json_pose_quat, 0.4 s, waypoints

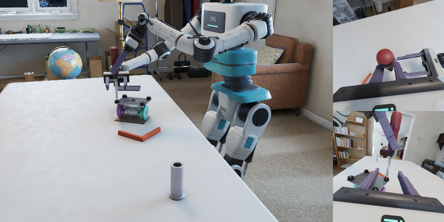R 630 -49 155, 26 96 -8, 97 -26 0, 70. L 651 0 248, 55 -15 -82, -26 -97 0, 30. Base. Camera 981 1400 572, -36 -87 -34, -92 39 0
{"right": {"position": [0.630, -0.049, 0.155], "rotation": [0.413, -0.583, -0.446, -0.540], "gripper": 0.070}, "left": {"position": [0.651, 0.000, 0.248], "rotation": [0.039, 0.946, -0.125, 0.298], "gripper": 0.030}, "base": [0.000, 0.000, 0.000]}

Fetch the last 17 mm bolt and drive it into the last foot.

{"left": {"position": [0.650, 0.000, 0.245], "gripper": 0.000}}
